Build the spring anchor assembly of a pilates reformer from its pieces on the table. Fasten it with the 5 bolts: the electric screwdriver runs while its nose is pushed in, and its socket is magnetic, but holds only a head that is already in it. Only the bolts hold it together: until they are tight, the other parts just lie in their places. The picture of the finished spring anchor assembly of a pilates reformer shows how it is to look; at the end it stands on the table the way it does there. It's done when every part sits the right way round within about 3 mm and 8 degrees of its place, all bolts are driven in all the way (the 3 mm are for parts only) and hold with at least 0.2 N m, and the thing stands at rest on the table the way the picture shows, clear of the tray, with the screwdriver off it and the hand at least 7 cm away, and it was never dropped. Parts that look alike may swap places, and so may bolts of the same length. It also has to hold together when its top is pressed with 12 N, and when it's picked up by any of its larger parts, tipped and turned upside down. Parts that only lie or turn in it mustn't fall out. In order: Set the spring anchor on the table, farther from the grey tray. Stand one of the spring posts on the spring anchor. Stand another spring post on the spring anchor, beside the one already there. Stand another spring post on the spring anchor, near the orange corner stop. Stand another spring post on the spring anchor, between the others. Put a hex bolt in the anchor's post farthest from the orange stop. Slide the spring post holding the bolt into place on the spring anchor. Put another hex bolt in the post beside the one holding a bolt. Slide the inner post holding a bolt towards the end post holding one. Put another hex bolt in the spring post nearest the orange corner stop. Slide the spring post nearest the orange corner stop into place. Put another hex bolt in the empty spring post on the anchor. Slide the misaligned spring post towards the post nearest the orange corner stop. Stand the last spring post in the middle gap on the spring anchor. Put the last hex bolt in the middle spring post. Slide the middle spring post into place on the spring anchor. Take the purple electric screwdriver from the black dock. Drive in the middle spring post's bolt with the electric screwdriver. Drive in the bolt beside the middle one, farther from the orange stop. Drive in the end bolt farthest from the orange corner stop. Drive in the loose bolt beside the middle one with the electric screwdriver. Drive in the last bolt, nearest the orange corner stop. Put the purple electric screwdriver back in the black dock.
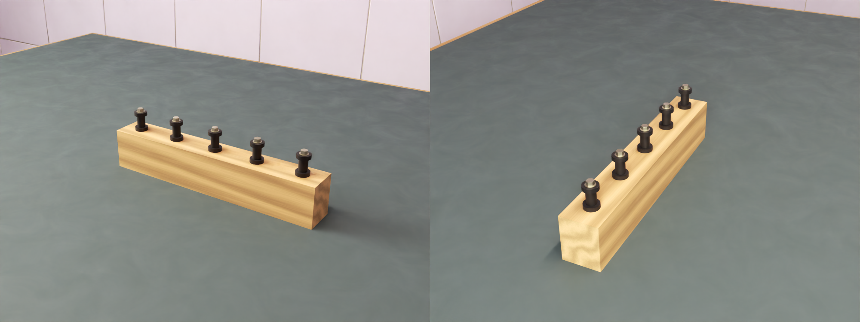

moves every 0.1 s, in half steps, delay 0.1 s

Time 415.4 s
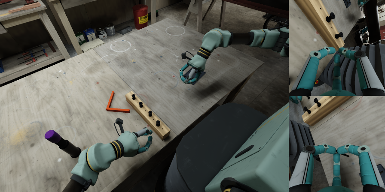C552 R541636371448575458524560577005t500488632i509505632m491505632e640586380 L496644308566553553541415533011t500514647i512494647m488494646e437596211

R424480379445524526500
R422482379445522526500m502497498e478566487
R424480379443520524500
R426478380443518524500
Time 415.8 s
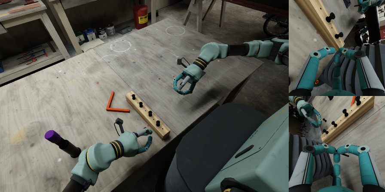C552 R530633355435556448523579556005t500488632i509505632m491505632e639593378 L496644308566553553541415533011t500514647i512494647m488494646e437596211

R428478380441516522500
R428478380441514522500
R428482386445510520500
R432492398453508516500t500504498
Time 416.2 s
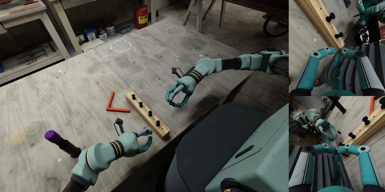C552 R518629337426530440516595528005t500488632i509505632m491505632e633605375 L496644308566553553541415533011t500514647i512494647m488494646e437596211

R441506418464506513500
R454522440476504509500
R467528457t500503498
R479526473494500502500
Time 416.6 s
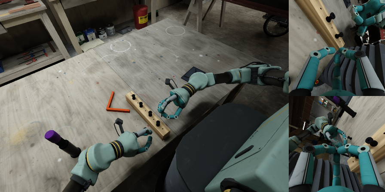C552 R509630325423513438510599509005t500489632i509505632m491505632e625619369 L496644308566553553541415533011t500514647i512494647m488494646e437596211

R487518484i498498499
hold
hold
hold
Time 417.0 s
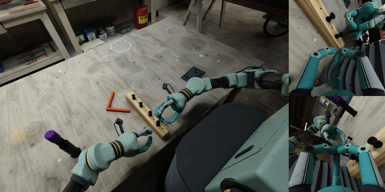C552 R507633322423512438510599507005t500488632i509505632m491505632e622623366 L496644308566553553541415533011t500514647i512494647m488494646e437596211

hold
hold
Ri499497499m502498499
hold
hold
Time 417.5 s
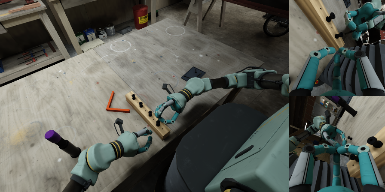C552 R507633322423512438510599507006t500488632i509505632m491505632e622623366 L496644308566553553541415533011t500514647i512494647m488494646e437596211

hold
Ri499498498m501498498
hold
Ri499498499
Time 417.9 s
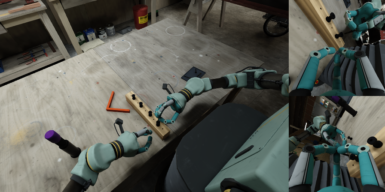C552 R507633322423512438510599507006t500488632i509505632m491505632e622623366 L496644308566553553541415533011t500514647i512494647m488494646e437596211

Ri498498499
Rt500504497i497497498m503497498
hold
hold
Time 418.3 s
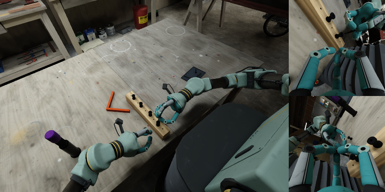C552 R507633322423512438510599507005t500489632i509505632m491505632e622623366 L496644308566553553541415533011t500514647i512494647m488494646e437596211

hold
Rt500504498
hold
hold
Rt500503498m502497498
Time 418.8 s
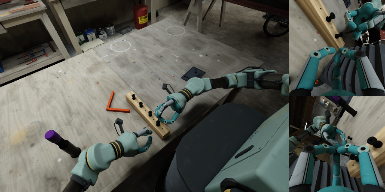C552 R507633322423512438510599507005t500489632i509505632m491505632e622623366 L496644308566553553541415533011t500514647i512494647m488494646e437596211

hold
hold
Ri498498498
hold
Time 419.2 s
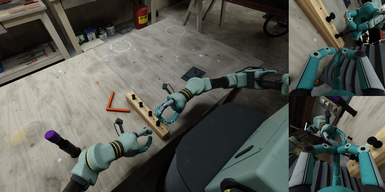C552 R507633322423512438510599507005t500488632i509505632m491505632e622623366 L496644308566553553541415533011t500514647i512494647m488494646e437596211

hold
Rt500504498
Ri498497498
Rt500504497
hold
Rt500503498
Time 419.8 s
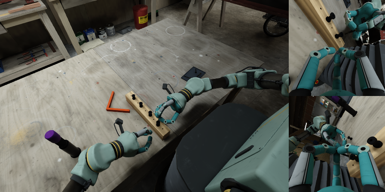C552 R507633322423512438510599507005t500489632i509505632m491505632e622623366 L496644308566553553541415533011t500514647i512494647m488494646e437596211

hold
Rt500504498
hold
hold
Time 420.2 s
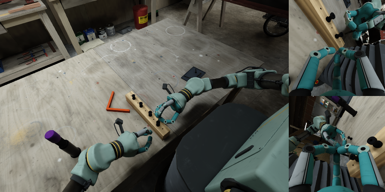C552 R507633322423512438510599507005t500489632i509505632m491505632e622623366 L496644308566553553541415533011t500514647i512494647m488494646e437596211

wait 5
Rt500503498
hold
hold
hold
Rt500504497
hold
hold
hold
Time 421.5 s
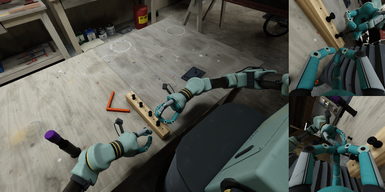C552 R507633322423512438510599507005t500489632i509505632m491505632e622623366 L496644308566553553541415533011t500514647i512494647m488494646e437596211

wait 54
Rt500504498
hold
hold
hold
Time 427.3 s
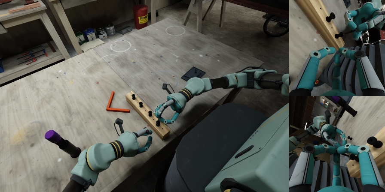C552 R507633322423512438510599507005t500489632i509505632m491505632e622623366 L496644308566553553541415533011t500514647i512494647m488494646e437596211

hold
hold
Rt500503498
hold
hold
hold
Rt500504497
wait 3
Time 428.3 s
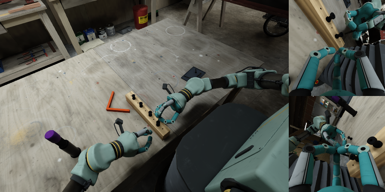C552 R507633322423512438510599507005t500489632i509505632m491505632e622623366 L496644308566553553541415533011t500514647i512494647m488494646e437596211

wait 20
Rt500504498
hold
hold
hold
hold
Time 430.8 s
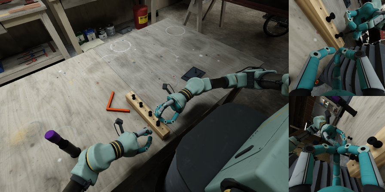C552 R507633322423512438510599507005t500489632i509505632m491505632e622623366 L496644308566553553541415533011t500514647i512494647m488494646e437596211

Rt500503498
R502500498
R500502500
R500506500
R500508500t500504497
R500508500
R502508500
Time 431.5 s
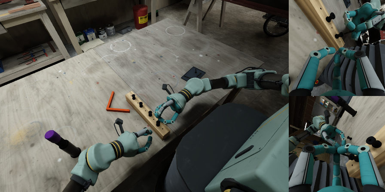C552 R506634323422512438510599507005t500489632i509505632m491505632e622624366 L496644308566553553541415533011t500514647i512494647m488494646e437596211

R502506500
R502506500i497496498
R502506500
R502506500
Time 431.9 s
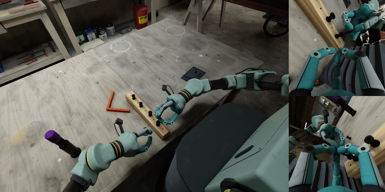C552 R506636323423512438510599507005t500489632i509505632m491505632e622625365 L496644308566553553541415533011t500514647i512494647m488494646e437596211

R502504498t500504498
R502502498i498497498
hold
Rt500503498
